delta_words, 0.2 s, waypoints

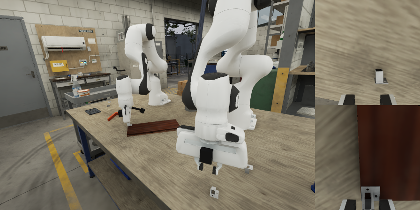R -207 371 858, 0 100 -1, 14 -1 -99, 26. L 133 334 381, -6 99 -11, 88 0 -47, 30. Camera 1168, -2 30 95, 100 7 0

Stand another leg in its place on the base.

R left 5 up 30 away 6 open 5 L right 1 tipaway 1
